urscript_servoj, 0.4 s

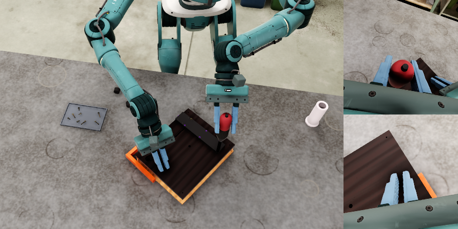R joints 79 34 -85 61 -102 48 8, 700 -217 826, 55 22 -80, 37 -93 0, 10. L joints 96 3 -88 64 -131 64 61, 686 -42 1001, 79 -10 -61, -13 -99 -1, 34. Torso joints 297. Base. Camera 1154 -239 1830, -54 6 -84, 10 100 0
servoj([1.3773, 0.5864, -1.4848, 1.0703, -1.7867, 0.8427, 0.1463]) # right
rq_move(231) # right
servoj([1.6671, 0.0608, -1.5403, 1.1088, -2.2786, 1.1178, 1.0669]) # left
rq_move(177) # left
set_torso([0.297])
set_base([0.000, 0.000, 0.0000])

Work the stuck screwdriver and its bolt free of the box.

servoj([1.3502, 0.5543, -1.4963, 1.0081, -1.7768, 0.8390, 0.1154]) # right
rq_move(230) # right
servoj([1.6618, 0.0810, -1.5355, 1.1109, -2.2733, 1.1154, 1.0671]) # left
rq_move(231) # left
set_torso([0.296])
set_base([0.000, 0.000, -0.0004])
